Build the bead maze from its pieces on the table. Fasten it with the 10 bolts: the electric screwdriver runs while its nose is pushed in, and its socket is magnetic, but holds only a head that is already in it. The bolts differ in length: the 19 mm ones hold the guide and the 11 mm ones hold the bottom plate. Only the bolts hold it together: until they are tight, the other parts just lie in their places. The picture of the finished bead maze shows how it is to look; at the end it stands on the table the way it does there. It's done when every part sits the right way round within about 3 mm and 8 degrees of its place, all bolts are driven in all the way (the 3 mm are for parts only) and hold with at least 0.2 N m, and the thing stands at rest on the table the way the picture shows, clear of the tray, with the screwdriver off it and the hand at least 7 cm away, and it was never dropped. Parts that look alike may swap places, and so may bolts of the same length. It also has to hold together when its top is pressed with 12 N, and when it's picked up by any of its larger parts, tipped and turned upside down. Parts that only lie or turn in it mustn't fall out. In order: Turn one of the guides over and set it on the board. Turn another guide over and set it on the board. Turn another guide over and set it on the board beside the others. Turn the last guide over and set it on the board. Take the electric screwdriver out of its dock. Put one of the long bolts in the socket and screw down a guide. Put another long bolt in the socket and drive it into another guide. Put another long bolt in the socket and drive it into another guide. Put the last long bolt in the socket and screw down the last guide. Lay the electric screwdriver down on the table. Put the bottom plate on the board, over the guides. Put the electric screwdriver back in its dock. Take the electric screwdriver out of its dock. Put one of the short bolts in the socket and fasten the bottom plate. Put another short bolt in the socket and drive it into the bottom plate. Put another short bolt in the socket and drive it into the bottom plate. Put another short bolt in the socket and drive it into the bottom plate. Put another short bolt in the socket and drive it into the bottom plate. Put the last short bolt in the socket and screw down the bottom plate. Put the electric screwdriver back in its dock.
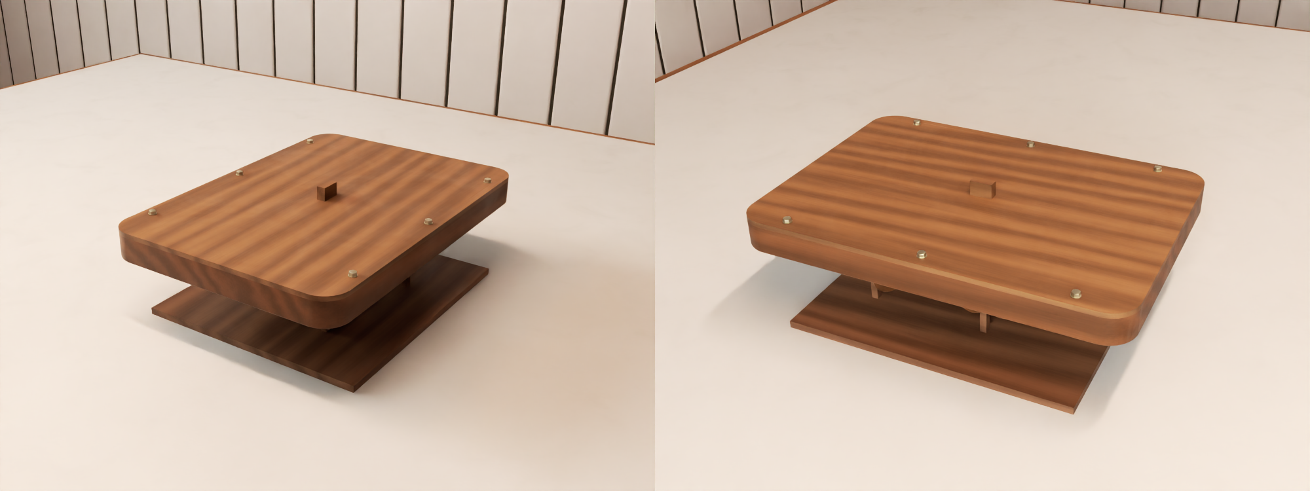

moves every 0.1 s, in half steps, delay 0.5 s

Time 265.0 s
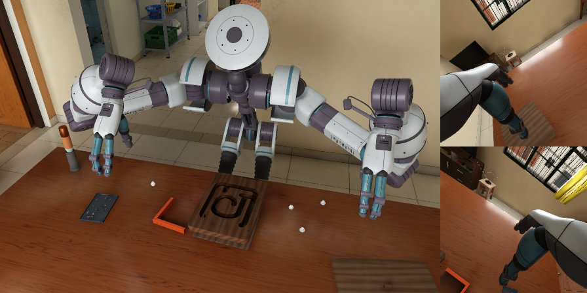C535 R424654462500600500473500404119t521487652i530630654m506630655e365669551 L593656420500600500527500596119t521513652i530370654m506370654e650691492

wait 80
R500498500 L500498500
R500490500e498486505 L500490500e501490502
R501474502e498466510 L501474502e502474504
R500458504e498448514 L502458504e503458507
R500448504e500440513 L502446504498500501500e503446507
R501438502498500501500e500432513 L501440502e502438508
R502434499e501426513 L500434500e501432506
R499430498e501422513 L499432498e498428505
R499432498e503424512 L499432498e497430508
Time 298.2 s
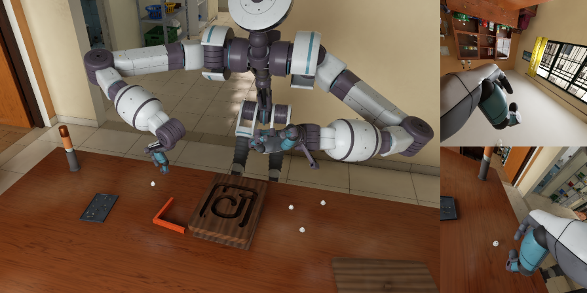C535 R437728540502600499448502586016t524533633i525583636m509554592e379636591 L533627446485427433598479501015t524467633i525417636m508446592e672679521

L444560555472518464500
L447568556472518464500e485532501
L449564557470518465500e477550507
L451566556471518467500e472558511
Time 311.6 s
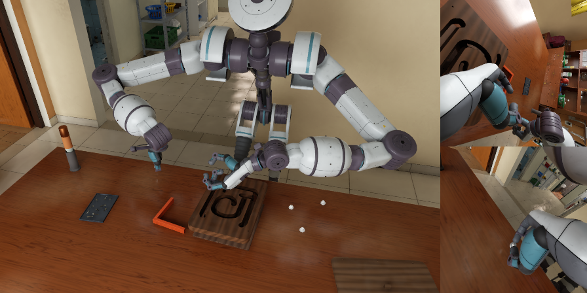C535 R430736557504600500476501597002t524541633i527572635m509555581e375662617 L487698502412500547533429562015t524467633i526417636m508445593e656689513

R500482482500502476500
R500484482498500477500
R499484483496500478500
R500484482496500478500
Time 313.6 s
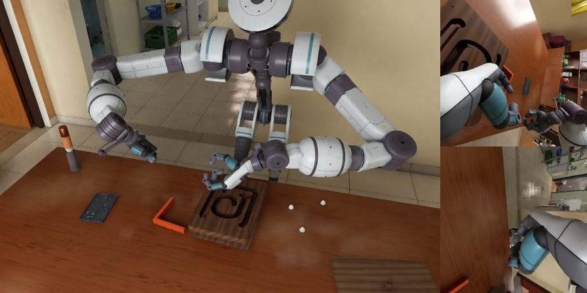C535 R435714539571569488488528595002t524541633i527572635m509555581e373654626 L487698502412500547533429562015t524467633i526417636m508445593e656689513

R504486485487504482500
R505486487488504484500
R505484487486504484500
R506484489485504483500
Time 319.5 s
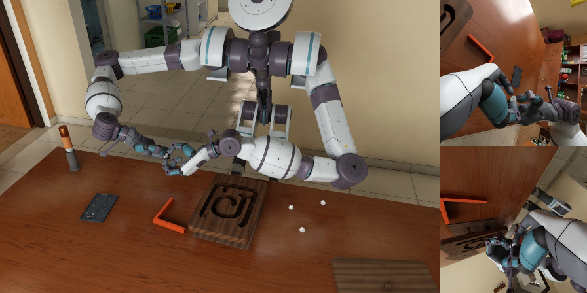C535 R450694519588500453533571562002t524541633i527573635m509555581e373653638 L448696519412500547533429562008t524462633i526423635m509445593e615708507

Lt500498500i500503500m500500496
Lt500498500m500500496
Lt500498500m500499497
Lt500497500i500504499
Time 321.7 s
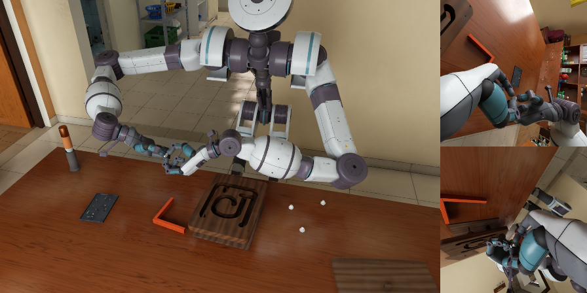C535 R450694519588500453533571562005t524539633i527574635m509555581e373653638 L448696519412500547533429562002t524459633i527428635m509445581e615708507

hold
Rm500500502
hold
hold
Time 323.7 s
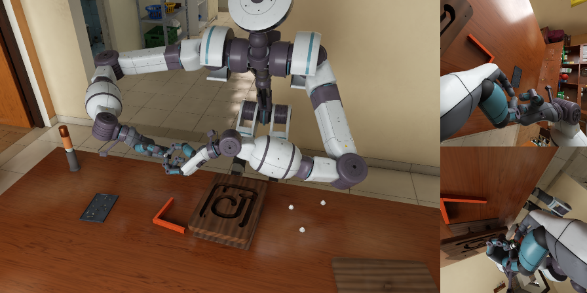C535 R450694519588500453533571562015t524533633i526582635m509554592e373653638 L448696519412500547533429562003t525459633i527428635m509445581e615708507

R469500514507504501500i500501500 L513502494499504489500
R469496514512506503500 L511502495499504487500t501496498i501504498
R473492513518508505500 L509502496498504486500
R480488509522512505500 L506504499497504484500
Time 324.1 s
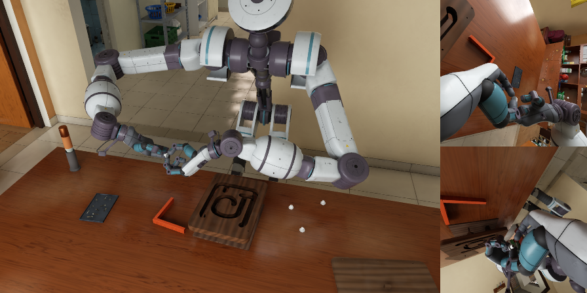C535 R448694520588500453533571562015t524533633i526582635m509554592e373652639 L450696518412500547533429563003t525459633i527428635m509445581e617707507

R487488506528514507500 L504504500497504484500
R488488503530516508500 L502504499497504484500
R490488502532518507500 L502504499497504484500
R490486502532520507500 L502502499496504482500t500496498e484460475
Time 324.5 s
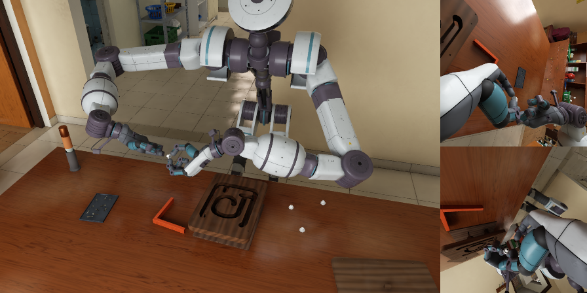C535 R442694523587503451534568565015t524533633i526583635m509554592e373649643 L452696517413507549529427562002t525459633i527428636m509445581e618702504

R492486502532520507500 L503504501496504482500
R492486502532520507500 L502502499496504482500
R494488501532520507500 L504504498497504484500
R492488502530520508500 L504502498495504485500
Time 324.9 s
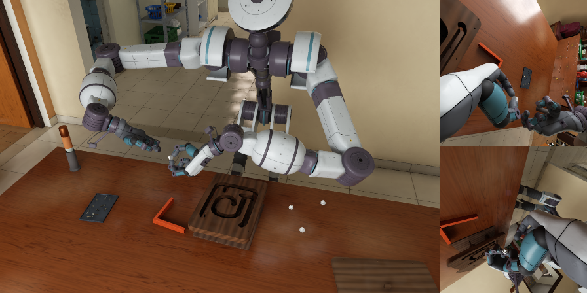C535 R438692524581517444538557573015t524533633i526583635m509554592e373647645 L454698517415517551523426563002t525459633i527428636m509445581e617697500

R492488502530522508500 L504502498495504485500
R493486503529522506500 L504502498495502485500
R493486503529522506500 L504502498495502485500
R493488503529524506500 L504504498494502483500
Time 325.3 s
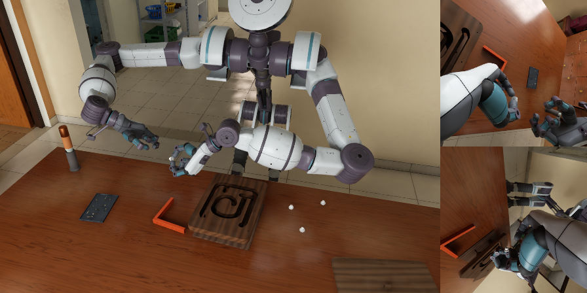C535 R436690524572534439547542578015t524533633i526583635m509554592e373645646 L454699517419528552516425564002t525459633i527428636m509445581e613690496

R492488502528524507500 L505502497494502483500
R490488502528524507500 L505502497495502485500
R492488502527524505500 L505502497493502486500
R493488503527526505500 L505502497493502486500
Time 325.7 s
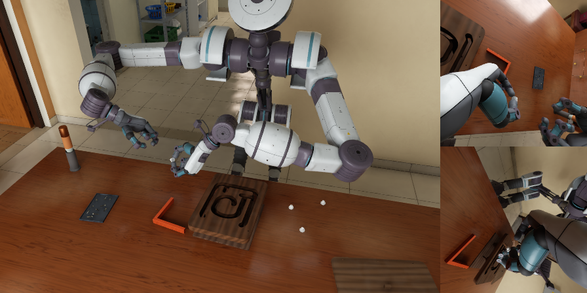C535 R433688525560551438557527578015t524533633i526583635m509554592e373644646 L455700517424538553509426566002t525459633i527428636m509445581e610685493

R493488503527526505500 L505504497493500486500
R493488503527526505500 L505504497493500486500
R493490503527526505500 L505504497493500486500
R493490503527528505500 L505502496493500486500
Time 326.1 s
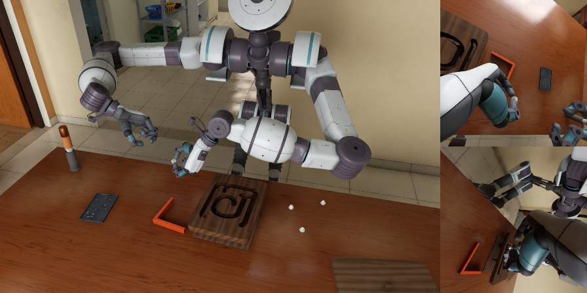C535 R431686526547566441569515571015t524533633i526583635m509554592e373643645 L457701516429548552502428569002t525459633i527428636m509445581e607680490

R493488503527528505500e499492494 L507502497495500485500
R492490502524528504500 L507502497493500486500
R492490502524528504500 L507502497493500486500
R493492503524530504500 L507504497493500486500
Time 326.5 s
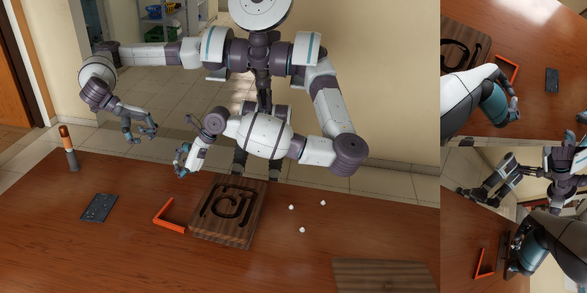C535 R429684526534578447580505559015t524533633i526583635m509554592e373643644 L458702516435557550495431572002t525459633i527428636m509445581e603675488

R493488503524530504500 L505502497493500486500
R493490503523530502500 L506502495491500486500
R494490501521530503500 L506502495491500486500
R494490501521530503500 L509504496491500486500
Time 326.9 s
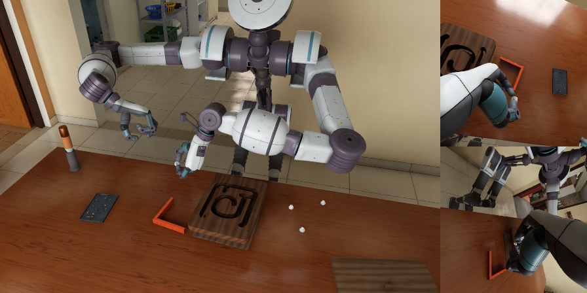C535 R427682527521588457591499542015t524533633i526583635m509554592e373642643 L460703515440565547489435575002t525459633i527428636m509445581e599669487

R494492501521530503500 L507502497491500486500
R495492503521532503500 L509504496493498486500
R495492503521532501500 L509502496493498486500
R495492503519530502500 L509502496491498486500
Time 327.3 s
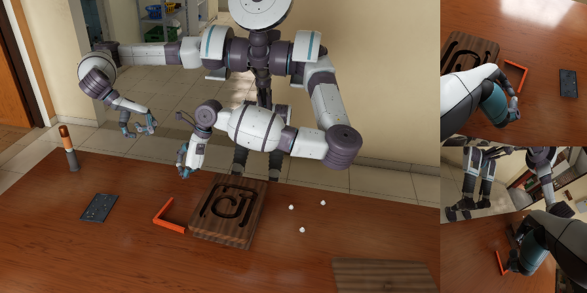C535 R425681529511595470597496522015t524533633i526583635m509554592e373642642 L461704514447573544483440578002t525459633i527428636m509445581e595665485

R494492501518528500500 L509502496492500488500
R496492500513524500500 L509504496491498486500
R498494501512518501500 L509504496491498486500
R498496501507512501500 L509502496491498486500
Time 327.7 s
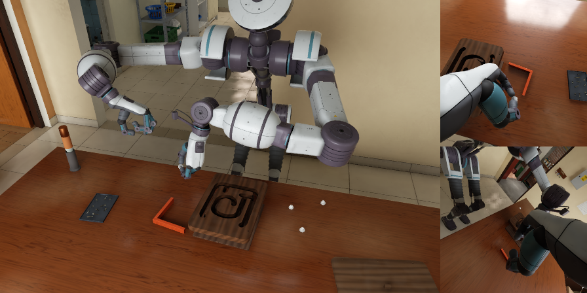C535 R423679530503599484600496499015t524533633i526583635m509554592e373641641 L463705513454580539477447581002t525459633i527428636m509445581e592661485

R498498501504508500500 L511504495491498486500
L509502496490498487500
L509502496490498487500
L509504496491498486500e479468497
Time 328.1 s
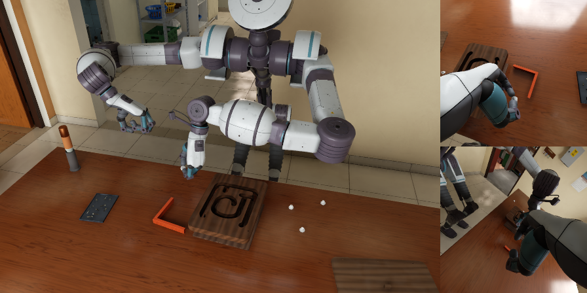C535 R422678530501600496598498479015t524533633i526583635m509554592e373641641 L466706511461585534471453584002t525459633i527428636m509445581e588657484

L509504496492498488500e479458497
Re500494500 L510502498490498487500e479452497
R500500500 L512502497490498487500e478454499
L512504497490496487500e476454500
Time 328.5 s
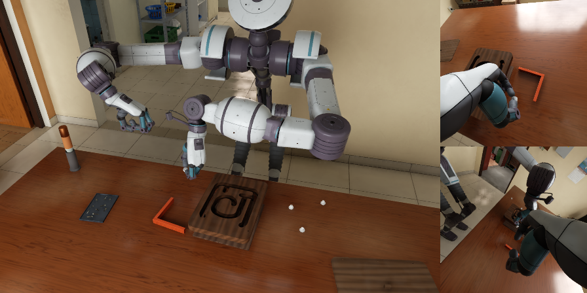C535 R422677531500600500596500473015t524533633i526583635m509554592e373641641 L468707510469591528466462586002t525459633i527428636m509445581e584654484

L511504495490496487500e474456501
L513504494490496487500t500496499e475456503
L514504493491498486500e476458505
L515504495490498487500e476458505
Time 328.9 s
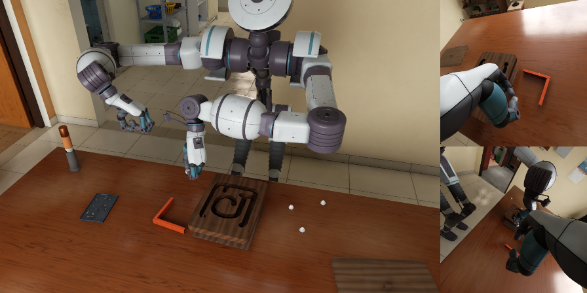C535 R422677531500600500596500473015t524533633i526583635m509554592e373641641 L470707509476595522462470588002t525459633i527428636m509445581e580646483

Re500498500 L517504494490496487500e477460507
L521504492490496489500e483460506
Re501494502 L524502489490496489500e487454506
L530508488492498488500e490452507
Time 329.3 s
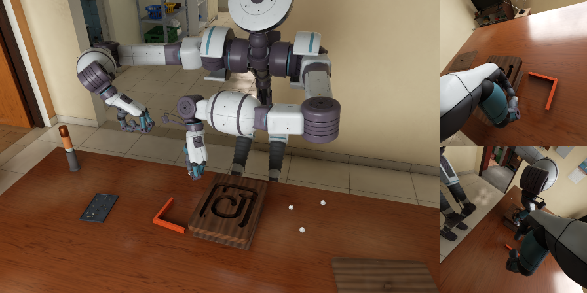C535 R422677531500600500596500473015t524533633i526583635m509554592e373641641 L473709508484598514457480588002t525459633i527428636m509445581e575637483

L531498486493498490500t500496498e497442508
Re500500500 L537504485495498494500
L543504482496498495500e525482497
L549510482
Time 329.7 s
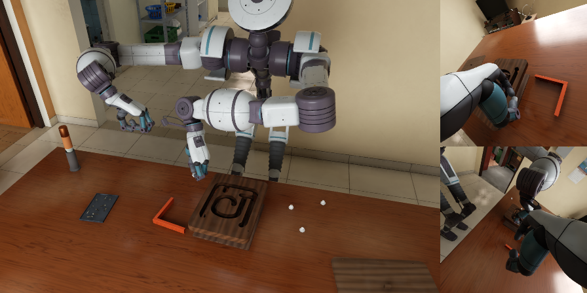C535 R422677531500600500596500473015t524533633i526583635m509554592e373641641 L477709506492599507454490588002t525459633i527428635m509445581e571629484

L546496476496500497500
L553500475e544472499
Re500492500 L555504476e542452505
L559504475
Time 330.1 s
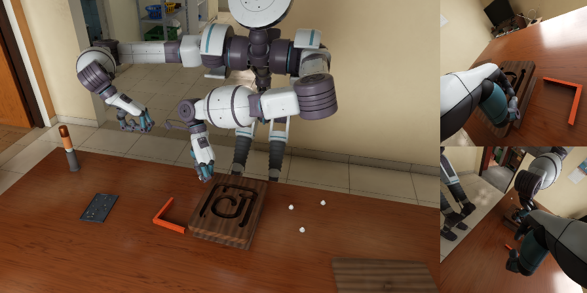C535 R422677531500600499596500473015t524533633i526583635m509554592e373639641 L484710503498600501452498588002t524459633i527428635m509445581e571620485

L558500473
L558506473502498499500
L554506475e555492501
L549510477
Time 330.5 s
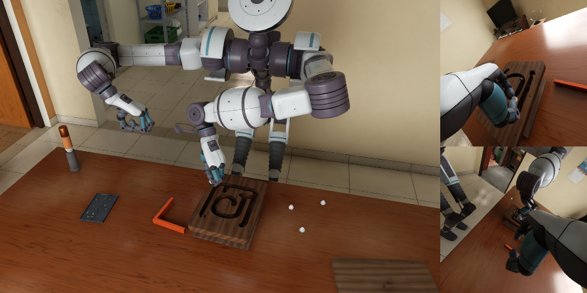C535 R422677531500600500596500473015t524533633i526583635m509554592e373642641 L494711499500600500452500588002t524459633i527428635m509445581e579617485

L544510481
L537514485
L529512486
L518512492
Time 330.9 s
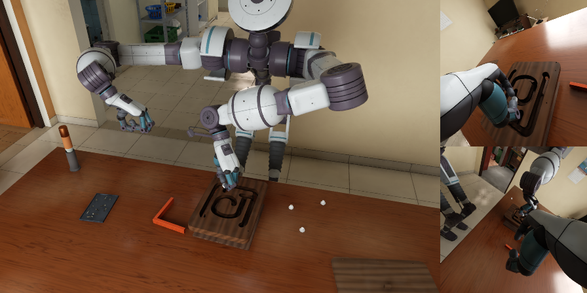C535 R422677531500600500596500473015t524533633i526583635m509554592e373640641 L506712493500600500452500588002t524459633i527428635m509445581e591612485

L507510497
hold
hold
hold
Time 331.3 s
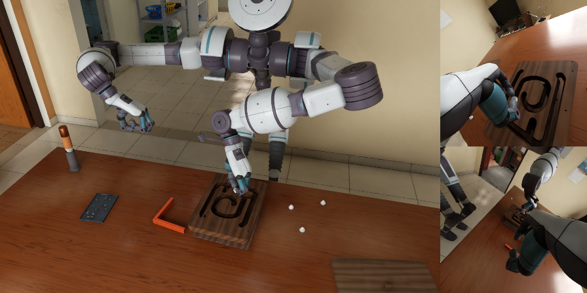C535 R422677531500600500596500473015t524533633i526583635m509554592e373640641 L515714489500600500451500587002t524459633i527428635m509445581e601612485

hold
hold
hold
hold
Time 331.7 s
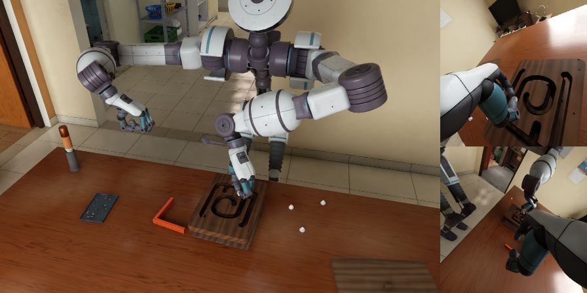C535 R422677531500600500596500473015t524533633i526583635m509554592e373640641 L517716488500600500451500587002t524459633i527428635m509445581e603613485

hold
L500504500
L502510499
L500512500
L500512500
L498512501
L500512500
L500510500
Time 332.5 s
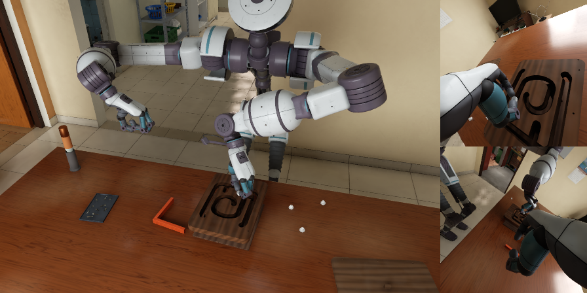C535 R422677531500600500596500473015t524533633i526583635m509554592e373640641 L517716488500600500451500587002t524459633i527428635m509445581e603613485

L500508500
L500508500i500504499
L500506500
L500506500
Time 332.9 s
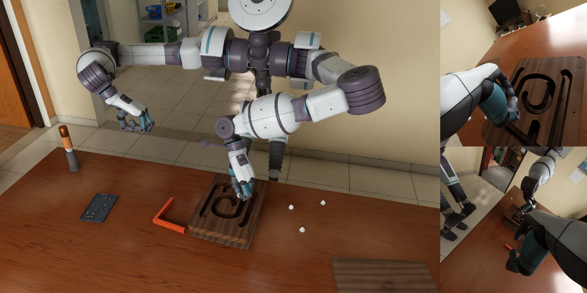C535 R422677531500600500596500473015t524533633i526583635m509554592e373640641 L517718488500600500451500587002t524459633i527428635m509445581e602615484

L500504500t501496498
L500504500
L500500500i501504498
hold
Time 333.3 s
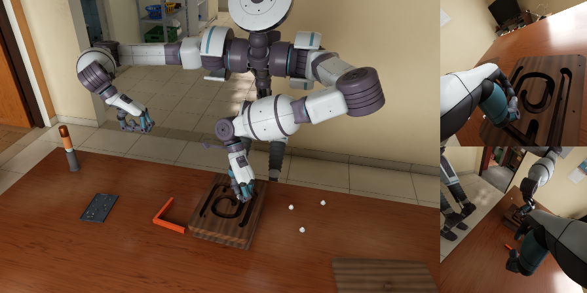C535 R422677531500600500596500473015t524533633i526583635m509554592e373640641 L517720488500600500451500587002t524459633i527428636m509445581e602616484

hold
hold
hold
hold
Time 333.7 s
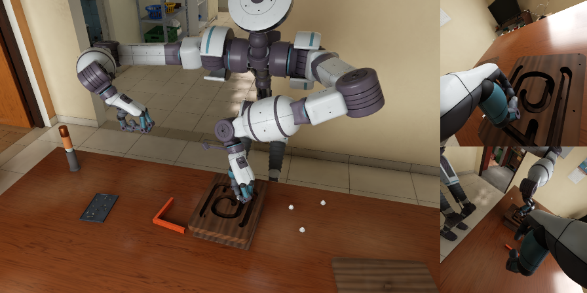C535 R422677531500600500596500473015t524533633i526583635m509554592e373640641 L517721488500600500451500587002t525459633i527428636m509445581e602617484

hold
Lt500497499i500503498
Lt500499500i500501500
Lt500501500i500499500
hold
Lt500502500i500498500
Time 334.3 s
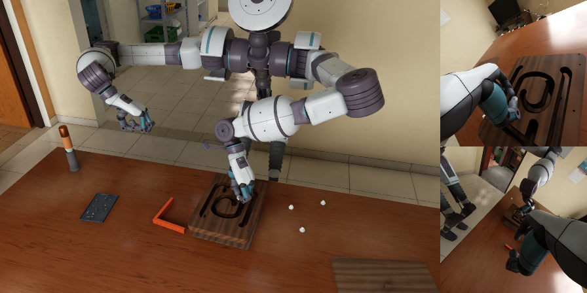C535 R422677531500600500596500473015t524533633i526583635m509554592e373640641 L517721488500600500451500587002t525459633i527428636m509445581e602617484

Lt500504500i500494500m500501504
Lt500505500i499493499m500500507
Lm500500508
Lt499501500m500500507
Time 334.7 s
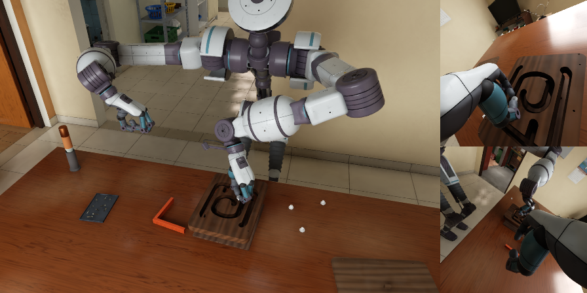C535 R422677531500600500596500473015t524533633i526583635m509554592e373640641 L517721488500600500451500587003t525459633i527428636m509445581e602617484

Lm500500505
Lt500499500
Lm500500502
hold
